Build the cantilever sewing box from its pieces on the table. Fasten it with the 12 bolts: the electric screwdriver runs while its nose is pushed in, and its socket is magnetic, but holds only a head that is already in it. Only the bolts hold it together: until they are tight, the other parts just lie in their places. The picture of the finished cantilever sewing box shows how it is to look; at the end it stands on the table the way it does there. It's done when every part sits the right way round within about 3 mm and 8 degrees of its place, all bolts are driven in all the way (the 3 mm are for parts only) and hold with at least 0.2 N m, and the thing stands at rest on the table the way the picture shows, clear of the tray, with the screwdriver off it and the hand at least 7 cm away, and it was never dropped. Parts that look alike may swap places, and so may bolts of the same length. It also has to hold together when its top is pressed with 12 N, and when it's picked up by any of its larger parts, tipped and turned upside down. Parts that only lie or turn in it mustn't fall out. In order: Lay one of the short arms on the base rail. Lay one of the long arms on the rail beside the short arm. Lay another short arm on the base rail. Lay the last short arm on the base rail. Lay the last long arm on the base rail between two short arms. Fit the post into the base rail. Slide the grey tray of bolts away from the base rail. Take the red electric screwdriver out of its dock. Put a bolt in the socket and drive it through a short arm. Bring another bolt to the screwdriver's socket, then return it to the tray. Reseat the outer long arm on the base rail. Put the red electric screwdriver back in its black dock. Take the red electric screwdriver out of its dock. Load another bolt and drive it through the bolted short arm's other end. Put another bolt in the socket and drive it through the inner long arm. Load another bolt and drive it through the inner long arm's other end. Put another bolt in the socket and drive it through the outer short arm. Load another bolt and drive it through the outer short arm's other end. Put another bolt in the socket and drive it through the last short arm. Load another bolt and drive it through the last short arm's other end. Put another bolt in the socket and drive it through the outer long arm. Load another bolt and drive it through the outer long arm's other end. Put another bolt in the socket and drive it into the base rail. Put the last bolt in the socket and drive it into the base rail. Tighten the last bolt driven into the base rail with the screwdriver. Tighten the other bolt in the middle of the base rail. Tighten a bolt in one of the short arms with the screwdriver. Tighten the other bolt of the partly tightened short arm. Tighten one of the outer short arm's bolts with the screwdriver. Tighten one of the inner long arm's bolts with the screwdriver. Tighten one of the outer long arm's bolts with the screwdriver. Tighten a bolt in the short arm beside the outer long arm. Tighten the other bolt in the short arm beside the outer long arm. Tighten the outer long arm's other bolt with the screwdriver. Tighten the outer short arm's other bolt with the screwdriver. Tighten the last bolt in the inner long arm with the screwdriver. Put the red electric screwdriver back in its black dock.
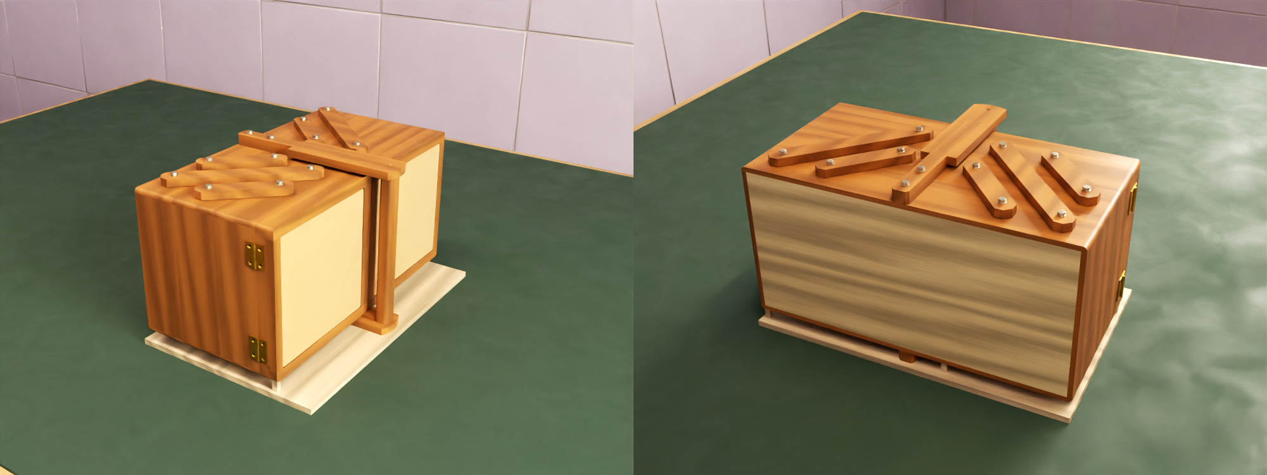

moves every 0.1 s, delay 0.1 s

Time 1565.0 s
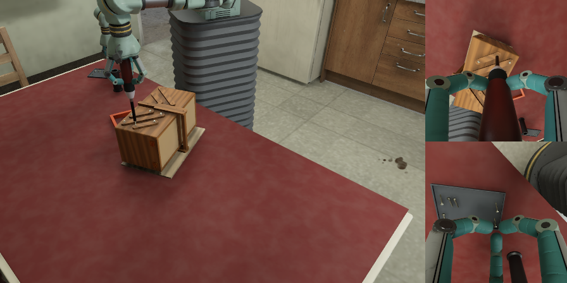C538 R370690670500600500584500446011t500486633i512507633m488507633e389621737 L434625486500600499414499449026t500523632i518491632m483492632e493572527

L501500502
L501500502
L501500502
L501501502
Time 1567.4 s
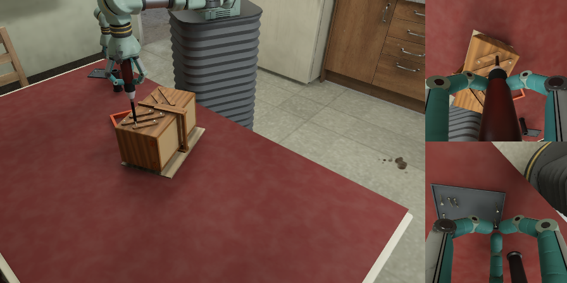C538 R370690670500600500584500446011t500486633i512507633m488507633e389621737 L434625486500600499414500449026t500523632i518491632m483492632e493572526

L501501501
L501497502
hold
hold
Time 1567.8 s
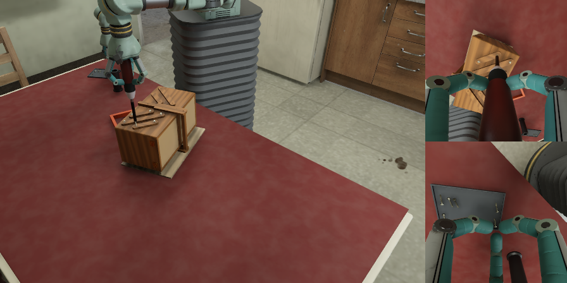C538 R370690670500600500584500446011t500486633i512507633m488507633e389621737 L434625486500600499414499449026t500523632i518491632m483492632e493572526

hold
hold
hold
hold
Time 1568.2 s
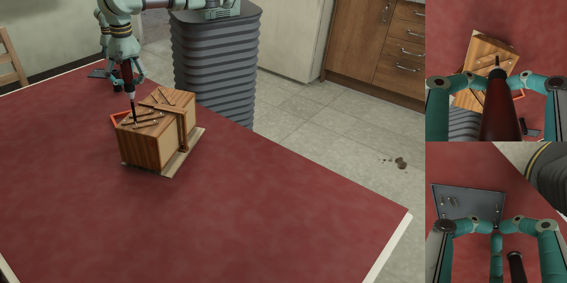C538 R370691670500600500584500446011t500486633i512507633m488507633e389621737 L434625486500600499414500449026t500523632i518491632m483492632e493572526

hold
hold
hold
hold
L500496501
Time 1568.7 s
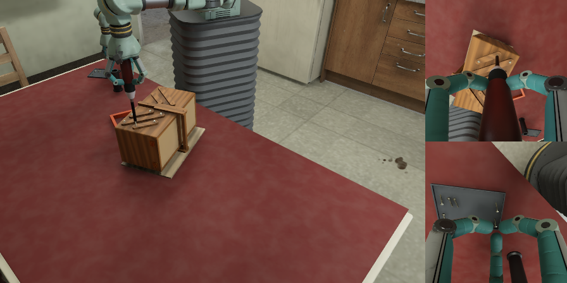C538 R370690670500600500584500446011t500486633i512507633m488507633e389621737 L434625486500600499414500449026t500523632i518491632m483492632e493572526

L500495500
L499495500
hold
L500497502
